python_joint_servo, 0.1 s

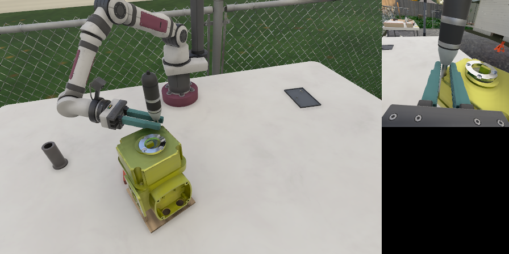R joints 47 56 82 25 122 -4, 422 -127 206, 40 91 -15, 92 -40 0, 17. Camera 866 -125 561, -74 15 -65, 22 97 -4
arm.servo_j([0.815, 0.982, 1.434, 0.428, 2.123, -0.063])
arm.gripper.move(0.017)

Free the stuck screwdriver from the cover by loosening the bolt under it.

arm.servo_j([0.840, 0.895, 1.629, 0.613, 1.955, -0.048])
